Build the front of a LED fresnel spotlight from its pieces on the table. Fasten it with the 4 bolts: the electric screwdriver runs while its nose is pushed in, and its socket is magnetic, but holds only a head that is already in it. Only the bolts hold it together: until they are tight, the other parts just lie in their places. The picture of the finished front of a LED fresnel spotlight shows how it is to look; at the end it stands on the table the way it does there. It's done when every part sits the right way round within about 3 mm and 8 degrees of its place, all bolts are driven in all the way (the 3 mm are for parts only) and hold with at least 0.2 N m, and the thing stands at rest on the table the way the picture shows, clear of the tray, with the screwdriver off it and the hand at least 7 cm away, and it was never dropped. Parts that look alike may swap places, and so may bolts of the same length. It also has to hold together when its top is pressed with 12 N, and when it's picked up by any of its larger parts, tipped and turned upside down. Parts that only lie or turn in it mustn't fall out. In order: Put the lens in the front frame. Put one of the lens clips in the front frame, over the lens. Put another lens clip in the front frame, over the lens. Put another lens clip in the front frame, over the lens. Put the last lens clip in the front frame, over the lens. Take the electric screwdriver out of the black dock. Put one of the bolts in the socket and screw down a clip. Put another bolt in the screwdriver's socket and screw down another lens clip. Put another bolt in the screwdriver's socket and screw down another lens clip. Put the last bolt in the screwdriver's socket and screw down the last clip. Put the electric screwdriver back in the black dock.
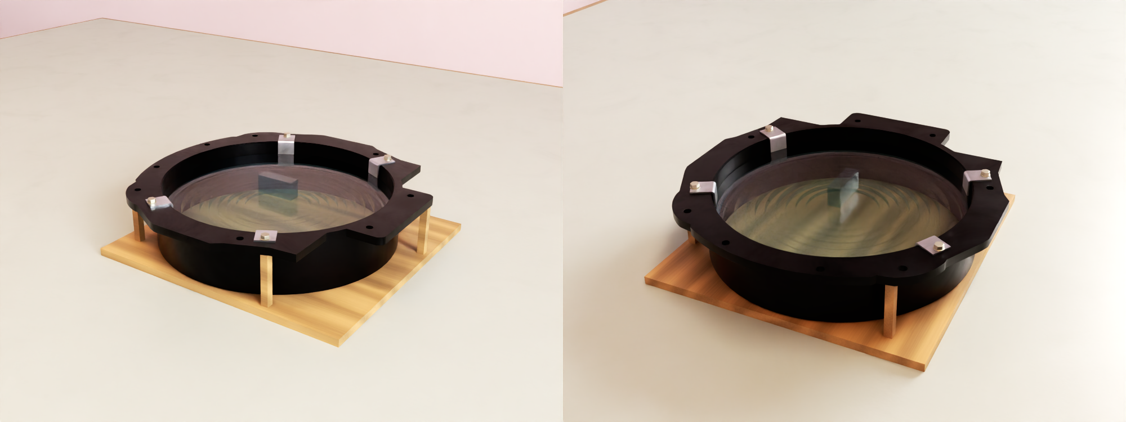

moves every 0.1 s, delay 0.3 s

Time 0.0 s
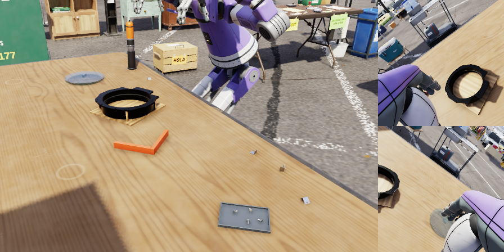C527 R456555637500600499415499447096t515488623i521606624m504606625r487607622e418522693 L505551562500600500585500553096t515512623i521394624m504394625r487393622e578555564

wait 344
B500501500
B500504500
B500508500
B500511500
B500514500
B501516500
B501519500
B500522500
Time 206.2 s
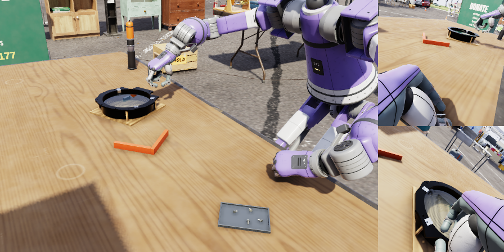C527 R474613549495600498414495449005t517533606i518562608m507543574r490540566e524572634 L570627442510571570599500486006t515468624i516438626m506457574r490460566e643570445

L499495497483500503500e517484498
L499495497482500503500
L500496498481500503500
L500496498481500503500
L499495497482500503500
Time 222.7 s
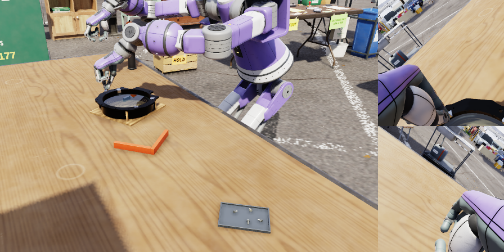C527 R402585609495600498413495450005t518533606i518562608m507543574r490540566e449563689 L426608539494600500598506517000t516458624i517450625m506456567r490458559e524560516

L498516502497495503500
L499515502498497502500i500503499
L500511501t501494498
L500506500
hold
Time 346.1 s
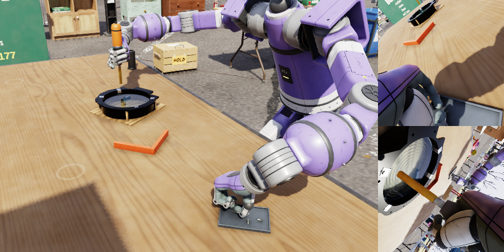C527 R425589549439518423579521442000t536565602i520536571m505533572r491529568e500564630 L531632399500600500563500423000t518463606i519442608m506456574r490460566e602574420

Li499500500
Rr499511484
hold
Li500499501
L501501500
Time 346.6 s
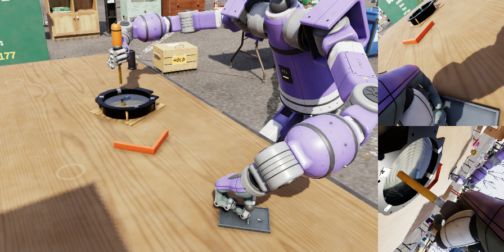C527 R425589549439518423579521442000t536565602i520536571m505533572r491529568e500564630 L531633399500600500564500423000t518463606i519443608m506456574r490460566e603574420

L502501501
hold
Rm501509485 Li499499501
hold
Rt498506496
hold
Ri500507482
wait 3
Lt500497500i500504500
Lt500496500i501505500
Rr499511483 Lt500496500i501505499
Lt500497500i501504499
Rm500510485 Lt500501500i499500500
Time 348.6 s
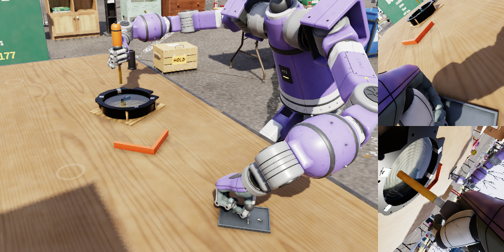C527 R425589549439518423579521442000t536565602i520536571m506533572r491529568e500564630 L532633400500600500564500423000t518461606i519447608m506456574r490460566e603574420

Lm500500498
Lr500500499
hold
hold
hold
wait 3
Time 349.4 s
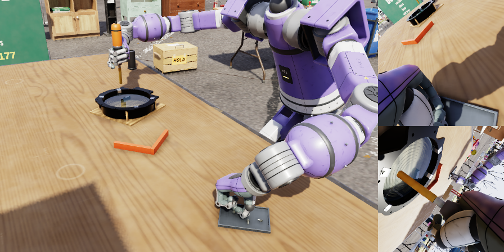C527 R425589549439518423579521442000t536565602i520536571m506533572r491529568e500564630 L532633400500600500564500423000t518461606i519448607m507456569r490459562e603574420

Rt497507495
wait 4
Rt498506496m500510486
R502498496 L501497499
R504496491 L501490499
R509492480501499500500 L498476500e503488496
R514489469501498500500t498506497r500511483e497497498 L495464503
R518486459500497499500 L487467511499505504500
R520484456500497499500 L479482520497511508500
R520483453500496500500 L472493526497514511500
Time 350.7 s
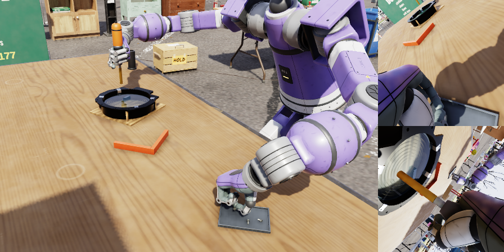C527 R427587543439517422579521443000t536566601i520536571m505533572r491529568e499564629 L531627400500600500564500423000t518461606i519448608m507456569r490459562e604570418

R519484454501496500500m500509485 L470499529497514512500
R520484452501497499500r499511483 L469501531497514513500
R519483451500497499500 L471500531497514514500e490507504
R520483449500496500500 L471499533497513515500
R520484451501497500500 L473498533498512515500
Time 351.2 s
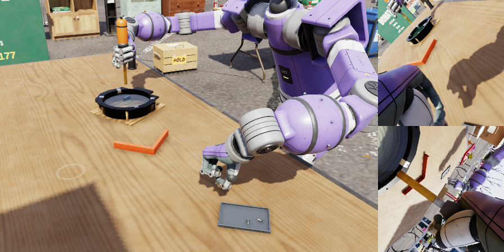C527 R437580522444517419582521447000t536565602i520536571m505533572r492529568e495566624 L520620410486599496549504413000t518461606i519448608m507456569r490459562e601572419

R521483452501497499500 L474496534498512516500
R520481453500497499500 L475494535498511517500
R519482454500497500500e483492468 L476492533498510517500
R520482452501496500500 L477491532498509518500e495508504
R519482453501496500500i500507482 L478488529498508518500
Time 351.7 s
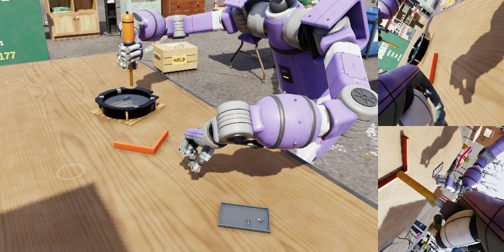C527 R447571497448517416585521452000t536565602i520536571m505533572r491529568e487567610 L503619426460592497525508404000t518461606i519448608m507456569r490459562e596577421

R520482453500497499500 L480486529498507518500
R521483453500497499500 L482485527498506519500
R521483452501497500500 L484484524498505519500
R521483450501497500500 L485482522498503519500
R520484452501497500500 L486481519498501519500
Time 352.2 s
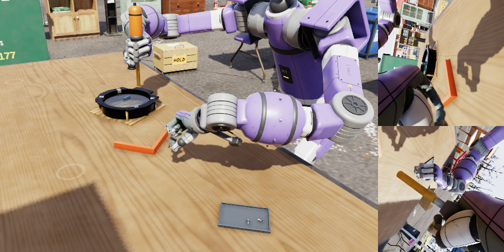C527 R458562472453517413588521457000t536565602i520536571m505533572r491529568e479563591 L490613443434575501507508401000t518461606i519448608m507456569r490459562e593581424

R519486457500497500500 L488480517498500520500
R517486461500497500500 L491480514498500520500
R513489469 L494482510498498519500e508510504
R508492480501499499500 L496485506498497517500
R504496491 L498489504498497513500
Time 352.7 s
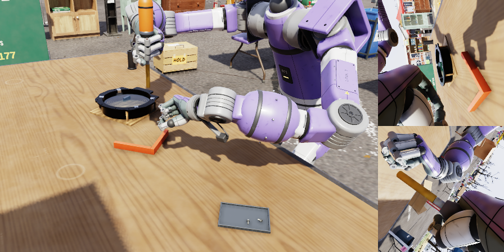C527 R469554447458516411590521462000t536565602i520536571m505533572r491529568e477558569 L481602453413548502500504400000t518461606i519448608m507456569r490459562e593588427

Rm501509485 L498493502499498509500
L499497501
hold
hold
hold
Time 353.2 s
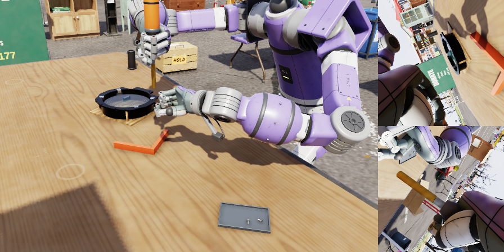C527 R474551438460517410591520464000t536565602i520536571m505533572r491529568e478555559 L478594456403524497503501400000t518461606i519448608m507456569r490459562e597592429

hold
Rt498506495
hold
R500499500501500500500
hold
Rt498505497m500509485
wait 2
Lt500499500
Rt498505498
hold
Rr498511483
R500502502 Li500502499
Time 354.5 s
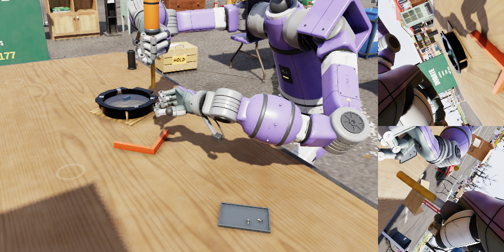C527 R474551438460517410591521464000t536566601i520536571m505533572r491529568e478555559 L478594456403523497504501400000t518461606i519448608m507456569r490459562e597593429

R500507505 L498499499
R499516508
R499526510
R500529509r499511484 L500500500
R500523505
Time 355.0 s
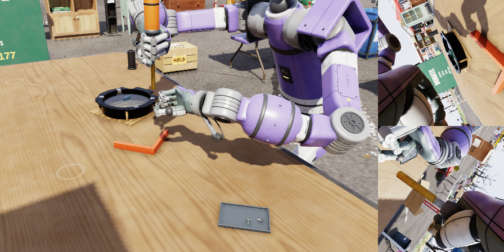C527 R474552438460516410591521464000t536565602i520536571m505533572r491529568e478556560 L478594456403523497504501400000t518461606i519448608m507456569r490459562e597593429

R501514501
hold
L500499500
Rr500511483
hold
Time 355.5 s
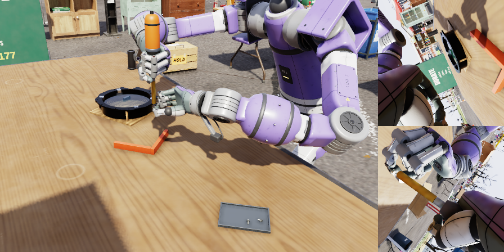C527 R473564442460516410591521464000t536565602i520536571m505533572r491529568e479563564 L478594456403523497504501400000t518461606i519448608m507456569r490459562e596593429

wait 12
Rr499511484
hold
Rt497506496
hold
hold
Rt498505497 L500500500499499501500
Rt498501499 L501499502497496501500
Rt498501500 L502499503495494502500
L502497503496495502500
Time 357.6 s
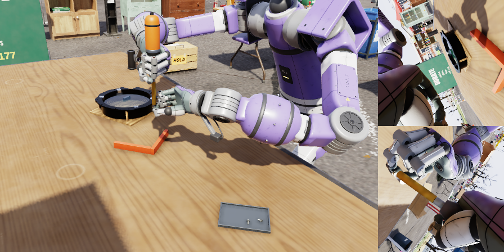C527 R473564442460517410591521464000t536565602i520536571m505533572r491529568e479563564 L477594456403523497504501400000t518461606i519448608m507456569r490459562e596593429

L502498502498497501500
L501498501
Rt499502499 L500498500
hold
hold
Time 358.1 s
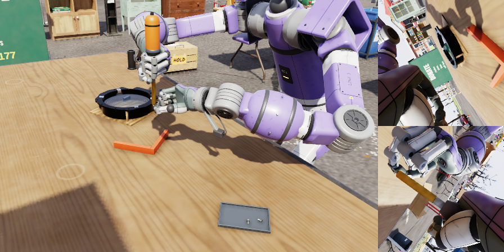C527 R473564442460517410591521464000t535564603i520536571m505533572r491529568e479563564 L478593457403520488511495401000t518461606i519448608m507456569r490459562e598591428

L500499500
Rt498503498
hold
hold
Rt499502499
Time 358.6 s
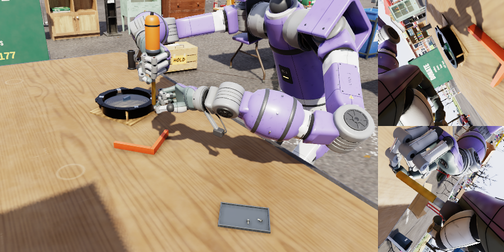C527 R473564442460517410591521464000t536563603i520536571m505533572r491529568e479563564 L478592456403520488511495401000t518461606i519448608m507456569r490459562e598591428

hold
hold
Rt498502499
Rt498503499
hold
hold
Rt498502499
Rt499502499
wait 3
Rt498503498
Ri499507483
Rt497504498
hold
hold
Rt498504498 L500499500
Rt498505497 L500498500
hold
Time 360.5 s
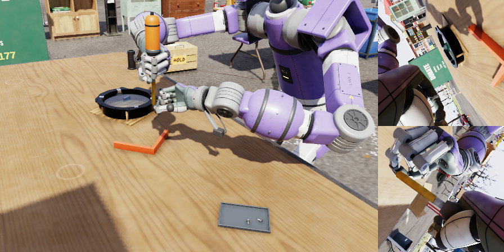C527 R473564442460517410591521464000t535564603i520536571m505533572r491529568e479563564 L478592456403520488511495401000t518461606i519448608m507456569r490459562e598591428

hold
Rt497505497i500507483
hold
Rt498504498r499511483
Rt499502499
Rt500501499
hold
Rt499502499 L500502500
L500504500
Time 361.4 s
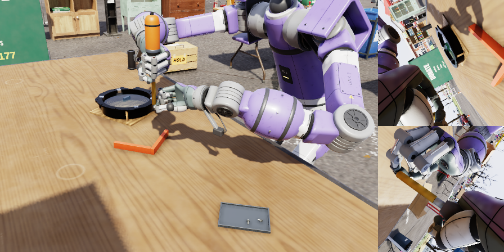C527 R473564442460517410591521464000t535563603i520536571m505533572r491529568e479563564 L478592456403520488511495401000t518461606i519448608m507456569r490459562e598590428

Rt498503499 L500505501
L500503501
Rt498504498 L500502501t500498499
hold
Rt497504498
Rt497505498
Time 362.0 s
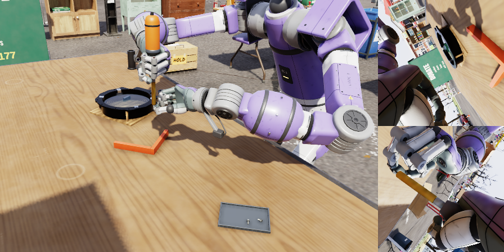C527 R473564442460516410591521464000t536563603i520536571m505533572r491529568e479563564 L478593457403520488511495401000t518460606i519449607m507456569r490459562e598591428

Rt498504498
Rt499502499
hold
hold
hold
hold
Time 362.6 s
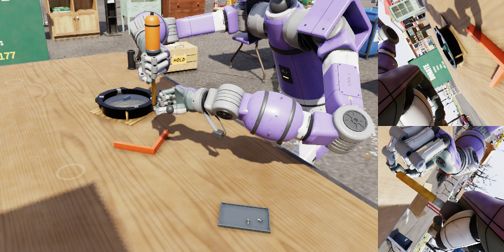C527 R473564442460517410591521464000t535563603i520536571m505533572r491529568e479563564 L478593457403520488511495401000t517460606i519449607m507456569r490459562e598591428

hold
hold
hold
hold
hold
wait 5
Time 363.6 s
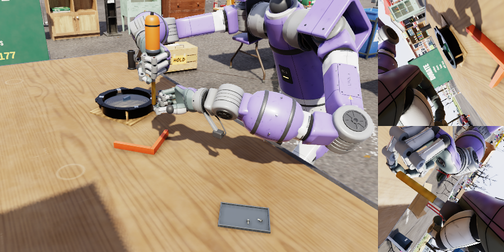C527 R473564442460517410591521464000t535563603i520536571m506533572r491529568e479563564 L478593457403520488511495401000t517460606i519449607m507456569r490459562e598591428

hold
hold
Rm501510485r499511484
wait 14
Rm500510485
hold
Rr500511484
hold
hold
R500498501 L501502500t501496498i501504498
R500494504 L503505500t502490495i502509495m500500499r500500499
